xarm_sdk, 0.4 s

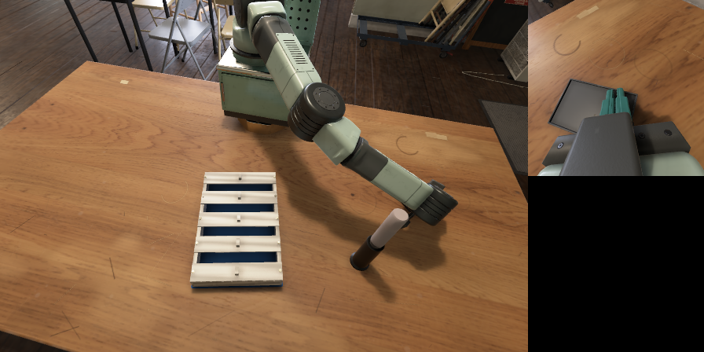R 236 543 21, -68 36 -64, 46 89 1, 6. Camera 777 154 651, -61 -11 -79, -22 97 4
arm.set_servo_cartesian([235.6, 543.2, 21.5, 179.3, -50.1, 153.1])
arm.set_gripper_position(54)

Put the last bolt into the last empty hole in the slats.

arm.set_servo_cartesian([238.5, 531.5, 39.7, 179.5, -48.9, 152.2])
arm.set_gripper_position(0)
